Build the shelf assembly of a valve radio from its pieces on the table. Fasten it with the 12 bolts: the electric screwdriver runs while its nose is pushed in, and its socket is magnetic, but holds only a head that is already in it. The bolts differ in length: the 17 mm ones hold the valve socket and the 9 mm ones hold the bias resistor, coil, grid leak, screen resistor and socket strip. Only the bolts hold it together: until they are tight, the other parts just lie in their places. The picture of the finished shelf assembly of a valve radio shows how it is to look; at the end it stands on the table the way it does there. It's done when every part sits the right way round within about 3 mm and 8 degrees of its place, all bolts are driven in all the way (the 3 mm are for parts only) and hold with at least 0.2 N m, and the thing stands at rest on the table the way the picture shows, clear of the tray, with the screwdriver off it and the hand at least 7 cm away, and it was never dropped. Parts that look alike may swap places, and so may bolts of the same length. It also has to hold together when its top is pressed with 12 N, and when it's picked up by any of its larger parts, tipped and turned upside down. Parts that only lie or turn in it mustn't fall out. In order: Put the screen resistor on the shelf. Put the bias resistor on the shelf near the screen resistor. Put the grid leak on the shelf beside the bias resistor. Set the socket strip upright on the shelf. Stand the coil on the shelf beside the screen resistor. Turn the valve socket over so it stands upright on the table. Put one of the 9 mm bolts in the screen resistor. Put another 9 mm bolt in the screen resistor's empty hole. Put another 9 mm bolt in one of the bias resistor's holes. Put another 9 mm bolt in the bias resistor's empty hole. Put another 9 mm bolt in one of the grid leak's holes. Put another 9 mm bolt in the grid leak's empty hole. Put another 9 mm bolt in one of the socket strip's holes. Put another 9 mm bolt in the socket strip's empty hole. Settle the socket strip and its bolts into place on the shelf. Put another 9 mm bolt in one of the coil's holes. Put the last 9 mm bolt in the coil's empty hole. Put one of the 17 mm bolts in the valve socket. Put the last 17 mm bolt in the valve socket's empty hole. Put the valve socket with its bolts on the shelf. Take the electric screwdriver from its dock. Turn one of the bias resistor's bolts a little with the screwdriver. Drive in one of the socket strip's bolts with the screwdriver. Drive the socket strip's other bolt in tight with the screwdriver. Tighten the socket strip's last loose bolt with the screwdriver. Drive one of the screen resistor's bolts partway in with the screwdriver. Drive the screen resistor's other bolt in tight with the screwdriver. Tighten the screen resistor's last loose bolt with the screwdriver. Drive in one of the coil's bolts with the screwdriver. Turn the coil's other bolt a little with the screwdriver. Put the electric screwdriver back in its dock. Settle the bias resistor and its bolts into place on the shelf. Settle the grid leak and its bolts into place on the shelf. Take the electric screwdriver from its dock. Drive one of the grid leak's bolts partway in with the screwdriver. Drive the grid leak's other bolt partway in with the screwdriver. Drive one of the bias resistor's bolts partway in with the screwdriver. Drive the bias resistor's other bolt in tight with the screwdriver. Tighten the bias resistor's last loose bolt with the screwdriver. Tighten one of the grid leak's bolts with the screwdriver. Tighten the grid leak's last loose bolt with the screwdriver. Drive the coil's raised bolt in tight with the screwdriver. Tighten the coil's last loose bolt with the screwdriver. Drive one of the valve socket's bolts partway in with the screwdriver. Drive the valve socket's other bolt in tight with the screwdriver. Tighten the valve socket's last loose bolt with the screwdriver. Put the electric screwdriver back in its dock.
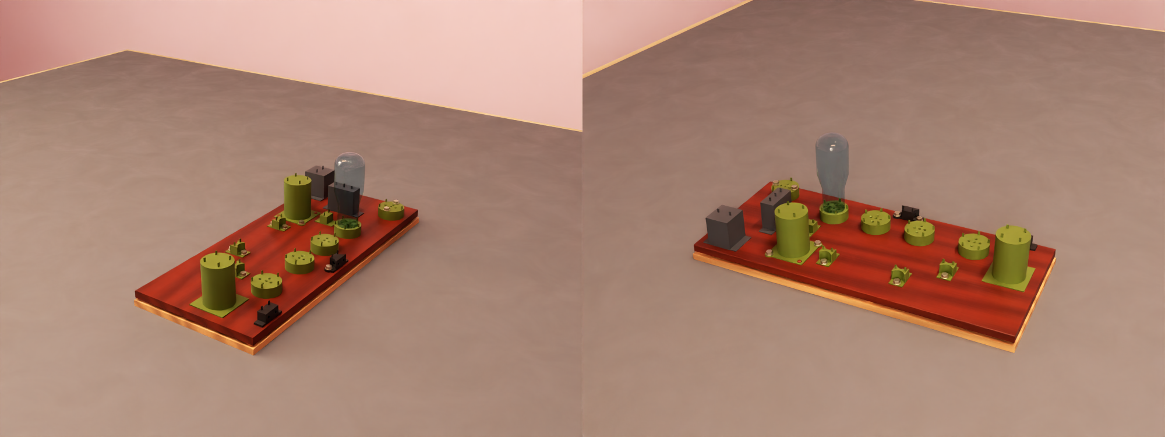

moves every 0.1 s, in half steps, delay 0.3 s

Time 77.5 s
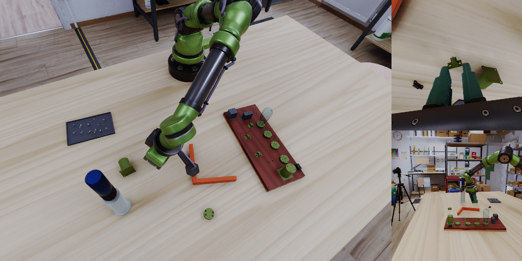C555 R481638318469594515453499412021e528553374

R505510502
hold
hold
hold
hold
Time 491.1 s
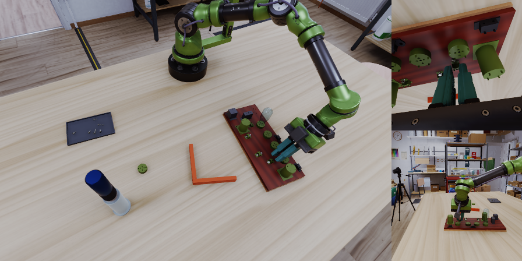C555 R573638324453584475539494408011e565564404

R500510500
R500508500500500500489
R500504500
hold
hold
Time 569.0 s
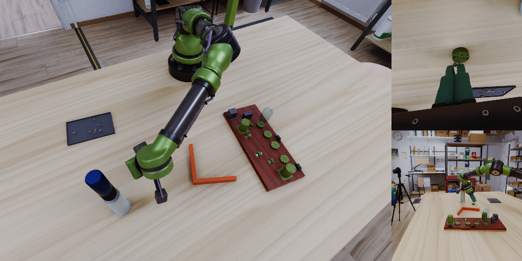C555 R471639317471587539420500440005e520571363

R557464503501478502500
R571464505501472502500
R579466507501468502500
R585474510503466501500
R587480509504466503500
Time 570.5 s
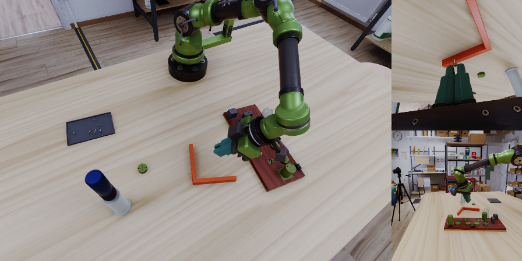C555 R527625321448585508483499401005e552556391

R591516507499466503500
R591524507499466503500
R580526504498470501500
R565524503500476500500
R549524503500482500500
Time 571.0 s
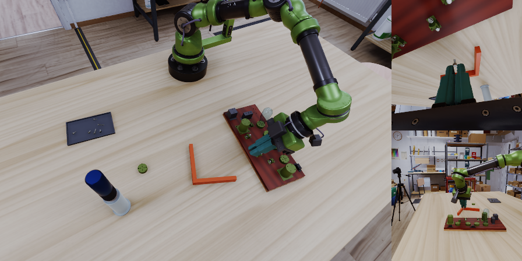C555 R553628323446584491516500401005e560559399

R535524501500488500500
R519520501500494500500
R506514499
R502508499
hold
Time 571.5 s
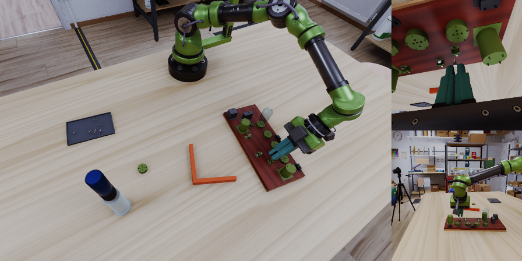C555 R569634324448583479536500407005e564565402

hold
R500498500500498500500
hold
hold
hold
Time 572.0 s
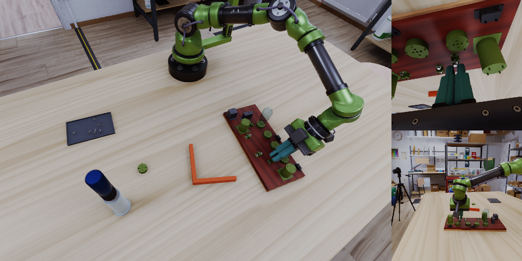C555 R570637323448583479537500407005e564567401

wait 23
R500502500
R502506499
R503508501
R500508500
R500508500
R500506500
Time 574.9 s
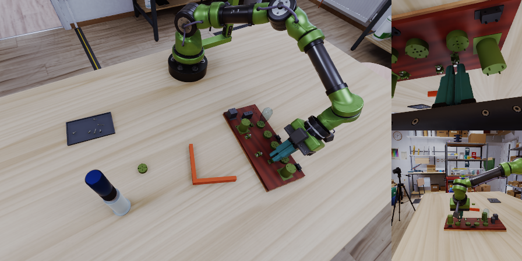C555 R570637323448583478538500407005e565567402

R500504500
R500506500
hold
R500502500
hold
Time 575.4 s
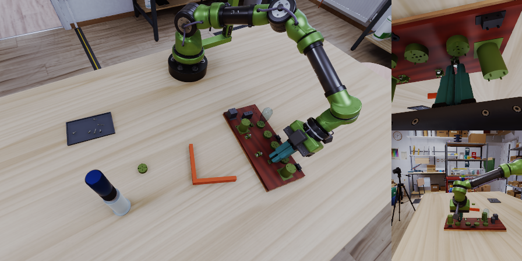C555 R570639323448583478538500407005e565568401

hold
hold
hold
hold
hold
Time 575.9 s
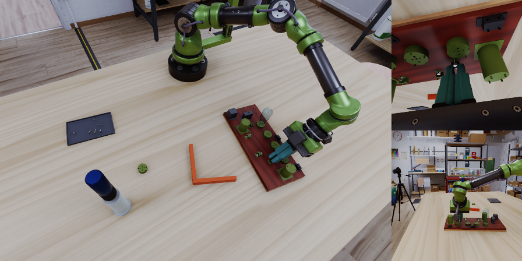C555 R570639323448583478538500407005e565568401

R500500500500498500505
hold
R500500500500500500500
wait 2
R500498500
R500496500
R500494500
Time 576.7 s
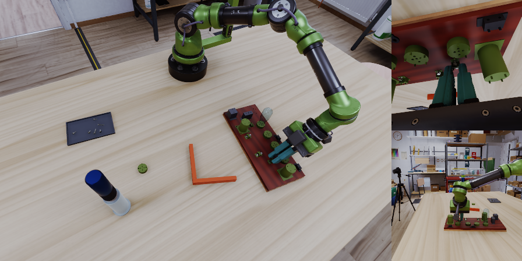C555 R570639323448583478538500408010e565568401

R500494500
R500490500
R500486500
R500490500
hold
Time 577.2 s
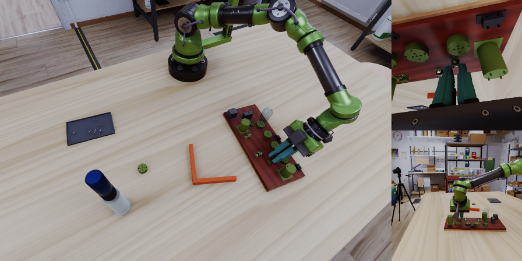C555 R570638323448583478538500408010e565567401

hold
hold
Re494494494
hold
hold
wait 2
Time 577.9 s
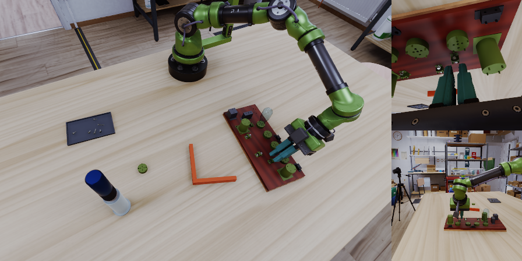C555 R570636323448583478538500408010e564566401

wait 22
R496496500500502500500
R488488502501506497500
R470482503502512495516
R450482504502522492500
R431488508504530491500
R418494508503536489500
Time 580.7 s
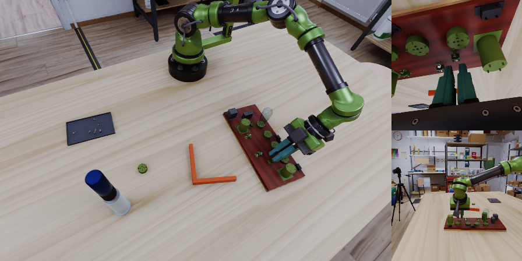C555 R569635324448583479537500407010e563564401

R410500510501540486500
R408504511501540486500
R409506509501540486500
R411506508499540485500
R412506509499540485500
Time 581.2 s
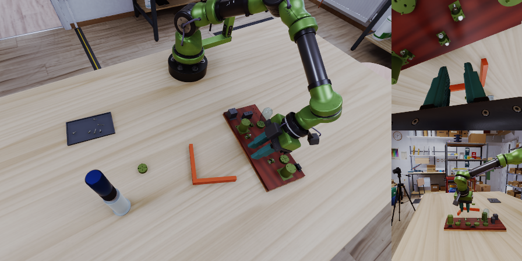C555 R550633326454589495509499400026e557555399

R412504509497540486500
R413504507495540487500
R413502507495538487500
R411502508495538487500
R411502508493540488500
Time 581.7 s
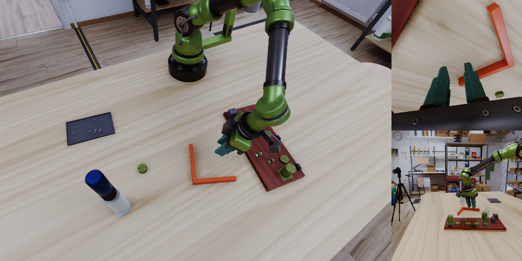C555 R526634329468594509471499404026e547547394

R409504509492540489500
R408504507492540489500
R407502505490540490500
R408502507488540491500
R409502509488538491500
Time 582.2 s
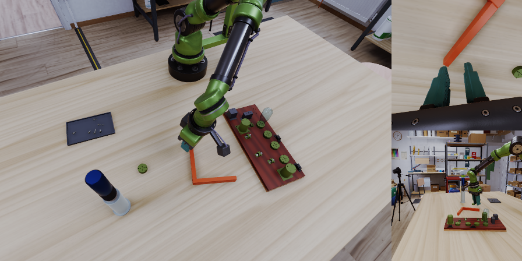C555 R501635331484598512438500422026e535542388

R408504507489538492500
R406504503487540493500
R407506505485540494500
R408506507486540496500
R408506507486540496500
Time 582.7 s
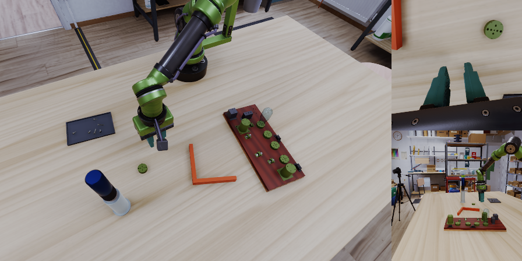C555 R476636333497600506413500450026e522541382

R408504507485538497500
R406504508486538499500
R406504508484540500500
R407504510485540501500
R408506511486540503500
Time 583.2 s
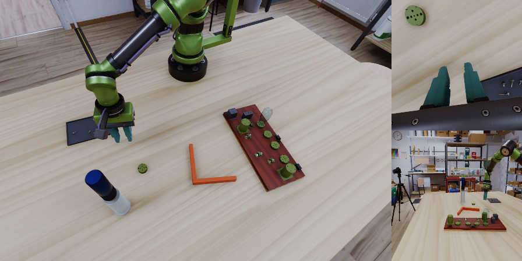C555 R451638335501600493401500486026e507542376

R406508508486540503500
R411510508486538503500
R421510509489532504500
R436508508491526505500
R450506504491520505500
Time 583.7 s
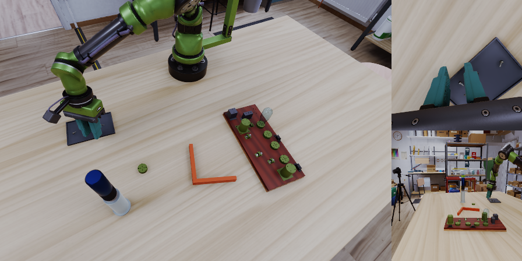C555 R426639337495598480403500523026e493547372

R465506503493514504500
R478508501496510502500
R488508500
hold
hold
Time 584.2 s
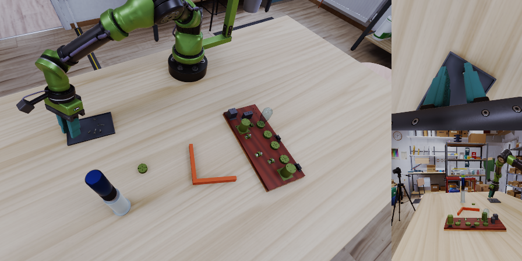C555 R409642339487595473411500545026e485552370

hold
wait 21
R500500500500502500484
hold
R500500500500500500500
hold
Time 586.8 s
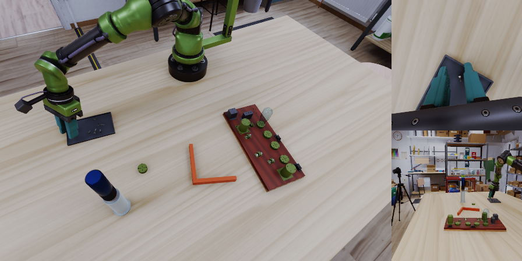C555 R408643339486595473412500547026e484553370

R500500500500498500500
R498502501500490500500
R496506502498484501500
R496508502
R501510502500496500500
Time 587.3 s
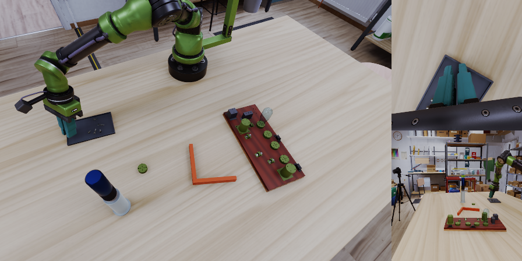C555 R408643339486595473411500546010e484553370

R500510500
R500508500500500500490
hold
hold
hold
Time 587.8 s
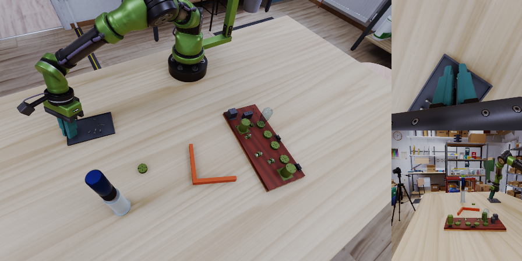C555 R407645339487595472408500540010e481553370

hold
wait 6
Re493490508
hold
hold
hold
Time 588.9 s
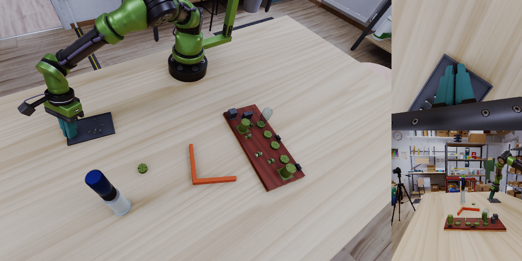C555 R408645339487595472408500540006e481553370

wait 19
R504492498
R510478497496498502500
R523468492490492503500
R539464483483486507500
R557466476477482508500
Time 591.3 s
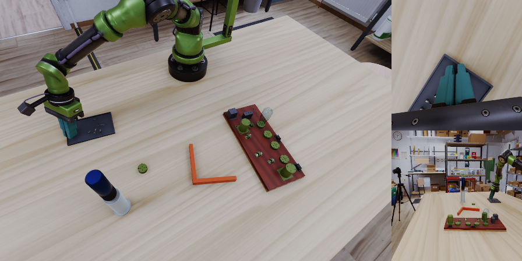C555 R408645339487595472408500540006e481552371

R571470472473478508500
R577474469470474507500
R580478468467474507500
R581484469465474503500
R580490472465474503500
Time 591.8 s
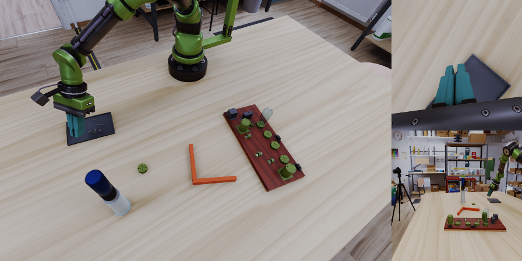C555 R420636334487588454404500527006e487539380

R582494471467474502500
R583496473466472500500
R585496472465472499500
R582498471464474497500
R582502471466474496500
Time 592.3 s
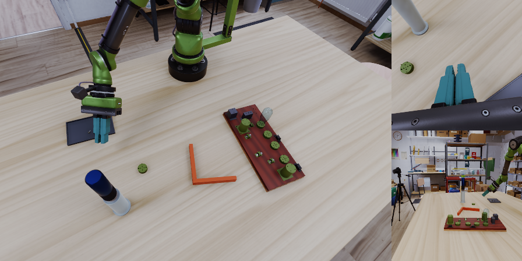C555 R442632326498568427400500504006e488532388

R581506474467474493500
R574508478469476494500
R563512482474480494500
R549514485481484494500
R537516489485488494500
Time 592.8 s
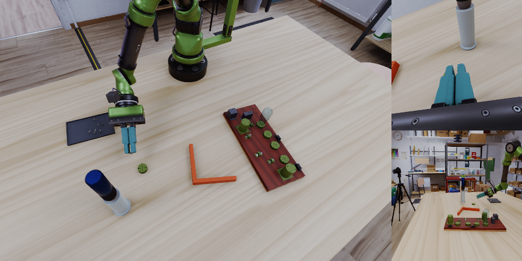C555 R465632318519541411402501479006e485538381

R525516496491492496500
R511514499
R504508500
hold
hold
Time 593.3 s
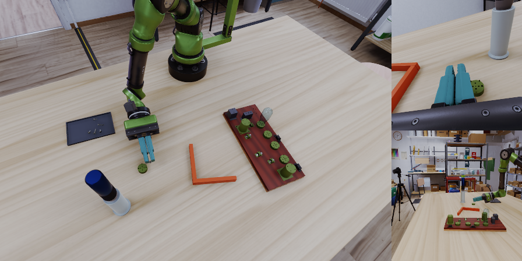C555 R477636315533525409406501466006e481548374

hold
hold
hold
R499500498498500501500
hold
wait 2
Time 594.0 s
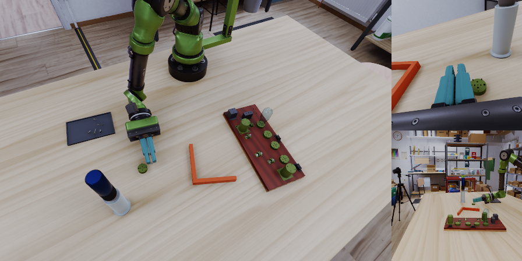C555 R478637315533524409406501466006e481549373

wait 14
R497502499
R489504497
R484506495
R483508493
R483508493
R488506495
R494506497
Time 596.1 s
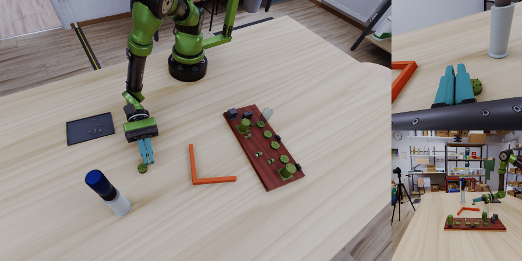C555 R476638314533524409406500466006e480550373

R497508499
R500506500
R500506500
hold
R500502500
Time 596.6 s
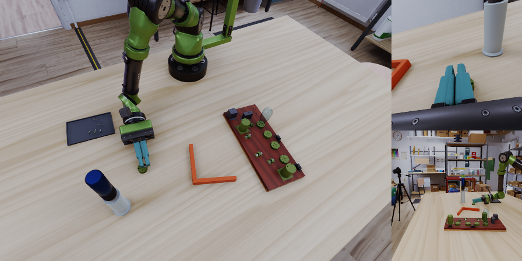C555 R473640313533524409406500466006e478552372

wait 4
R500500500500500500515
R500500500500500500504
R500498500500500500518
R500492500
R500488500
hold
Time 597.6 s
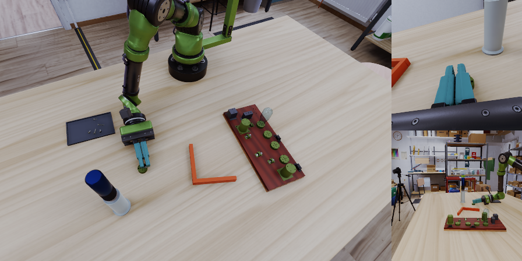C555 R473640313533524409406500466006e478553371

R500498500
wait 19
R500500500502500499500
R500494500508498502500
R500486500515494507500
R504488500529490511500
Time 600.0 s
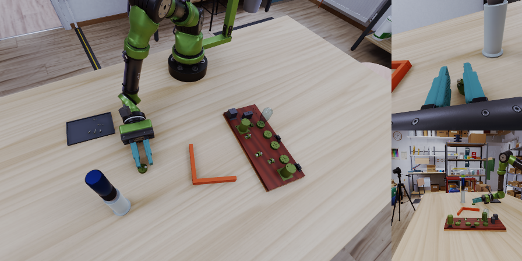C555 R473639313533524409406500466024e479552372

R505494502541486516500
R504500503550484521500
R502504504556484527500
R500508504556482531500
R498508505557482533500
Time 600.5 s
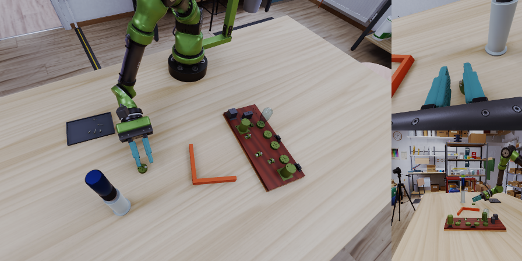C555 R474637313537545419409501459024e486543377

R497508506555484534500
R496508505554482537500
R494508506553482539500
R492506507552482540500
R492504507548482542500
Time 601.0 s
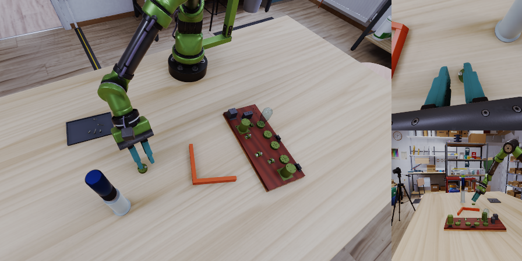C555 R474638314528587459417501445024e501539379

R492502507546482543500
R492500507542484539500
R491500505535486535500
R493502504525488530500
R498506501519492522500
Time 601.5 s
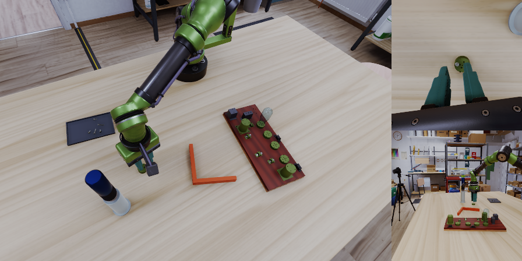C555 R472639316494600507428500431024e516552371

R497508499511496512500
R498510501506496506500
R498508501504498503500
hold
R500500500
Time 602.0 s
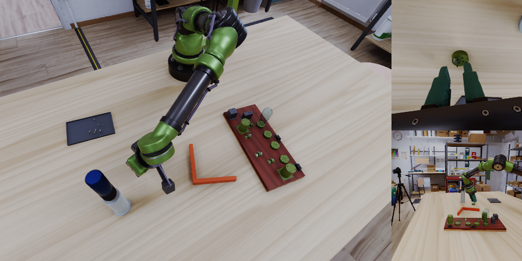C555 R470640316470591527434500425024e522563366

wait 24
R500500500500500500486
hold
hold
hold
hold
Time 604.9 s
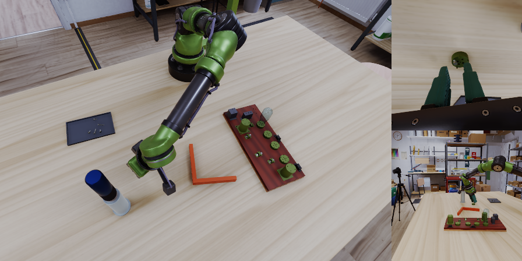C555 R470641316469591528435501424024e522564366

R498504501498496501500
R499506503498490501500
R499508503498490501500
R500508500
hold
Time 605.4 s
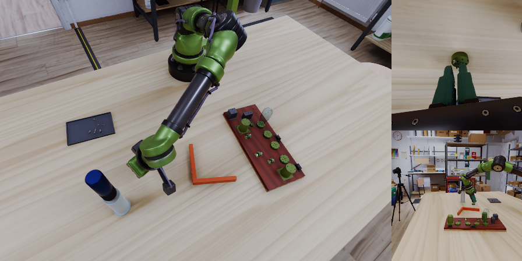C555 R470641316468591527436500424010e522564366

R500504500500500500496
hold
hold
hold
hold
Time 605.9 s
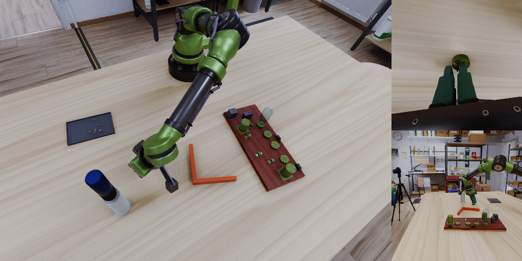C555 R470643317466591525439499421010e524564367

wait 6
R500496500
R500494500
R500488500
R500480500
R500484500
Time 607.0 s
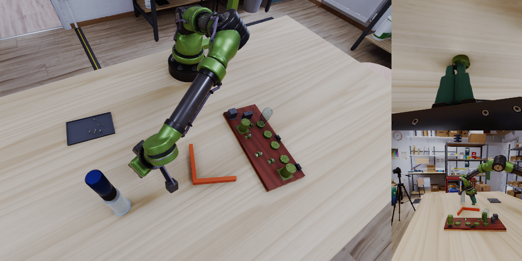C555 R470643317466591525439499421005e524564367

R500494500
hold
hold
hold
hold
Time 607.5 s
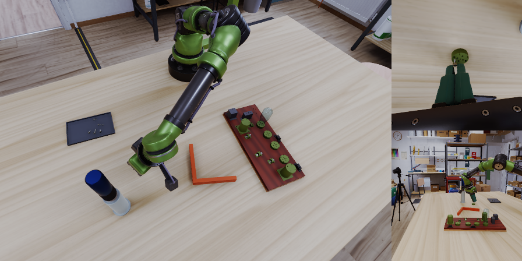C555 R470639317466591525439499421005e523562367

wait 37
R506494499
R514484497
R530474497
R548468496
R566468500
R582468503499498498500
R590470506
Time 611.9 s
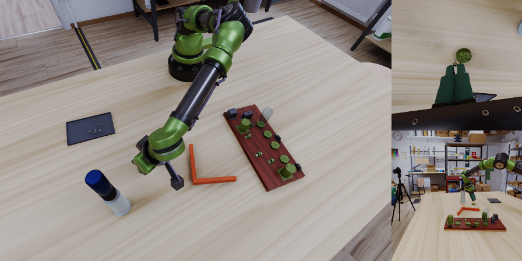C555 R475635316466591525439499421005e525561369

R592474507497498499500
R593480508
R594488510499498498500
R596492514
R596496521499498498500
